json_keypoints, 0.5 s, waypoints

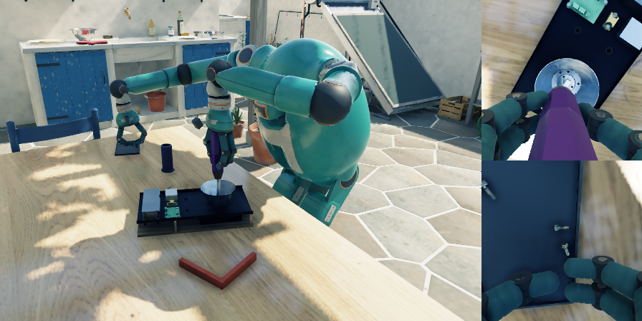R 497 -445 22, -14 8 -99, -96 24 16, 4, tips 0 -11 129, 12 10 130, -12 10 130. L 441 176 174, 5 2 -100, 14 -99 -1, 22, tips 0 21 145, 12 -20 146, -12 -18 145. Base. Camera 892 1032 590, -48 -78 -39, -86 52 1
{"right": {"points": [513.8, -454.3, 140.6, 508.2, -447.7, 20.3, 485.4, -442.1, 24.1], "thumb": [0.0, -10.9, 129.4], "index": [11.5, 10.1, 130.5], "middle": [-11.5, 9.9, 130.4]}, "left": {"points": [435.1, 173.1, 294.2, 444.5, 154.8, 174.0, 438.4, 196.8, 174.7], "thumb": [0.0, 20.8, 145.2], "index": [11.5, -19.9, 145.7], "middle": [-11.5, -17.5, 145.1]}, "base": [0.0, 0.0, 0.000]}

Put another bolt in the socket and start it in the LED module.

{"right": {"points": [513.3, -453.9, 141.4, 507.9, -447.4, 21.1, 485.0, -441.8, 24.8], "thumb": [0.0, -10.6, 129.1], "index": [11.5, 9.4, 130.2], "middle": [-11.5, 9.3, 130.6]}, "left": {"points": [433.7, 175.1, 289.6, 441.1, 168.6, 169.6, 438.3, 188.4, 170.0], "thumb": [0.0, 2.7, 137.6], "index": [11.5, -5.5, 140.5], "middle": [-11.5, -7.4, 141.4]}, "base": [-0.1, 0.0, 0.000]}
